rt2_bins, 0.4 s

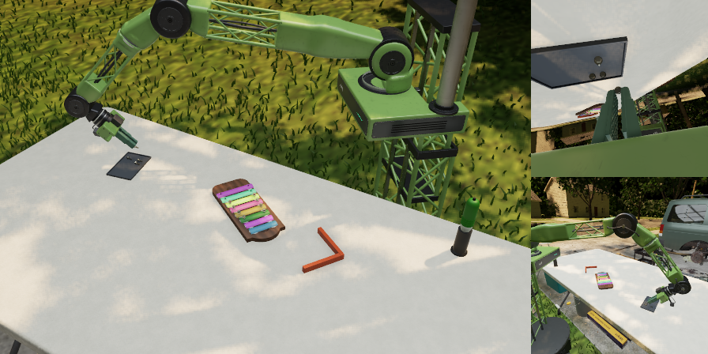R 902 -136 52, -69 18 -70, -27 -96 2, 8. Base. Camera 732 1566 1123, -14 -80 -59, -99 17 1

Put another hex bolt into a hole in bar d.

0 99 149 138 117 114 183 255 128 128 128
